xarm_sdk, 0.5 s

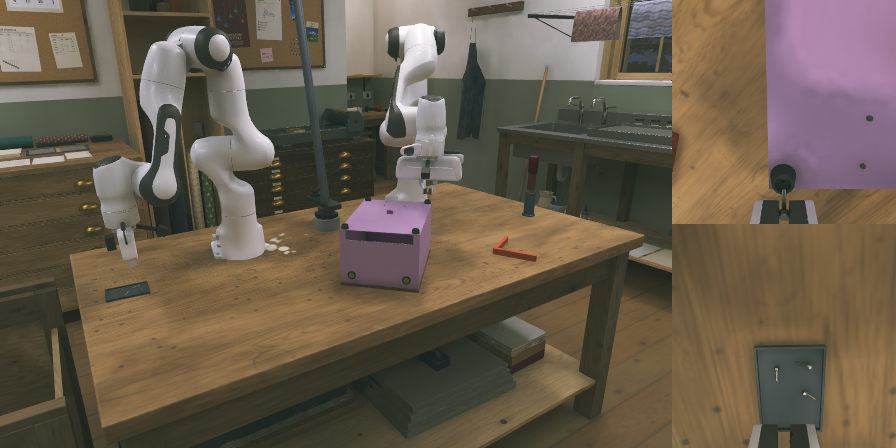R 160 -711 91, -1 6 -100, 99 -10 -2, 8. L 402 142 207, 6 -7 -100, -73 -69 0, 6. Camera 1519 -845 592, -82 48 -32, 51 86 -3
right.set_servo_cartesian([159.5, -711.0, 91.3, -178.9, -3.2, 84.0])
right.set_gripper_position(80)
left.set_servo_cartesian([402.4, 142.0, 207.4, 179.8, -5.1, -46.7])
left.set_gripper_position(64)

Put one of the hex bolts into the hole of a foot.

right.set_servo_cartesian([147.6, -717.7, 51.2, -179.8, 0.2, 82.5])
right.set_gripper_position(93)
left.set_servo_cartesian([402.5, 142.1, 207.4, 179.8, -5.0, -46.7])
left.set_gripper_position(0)
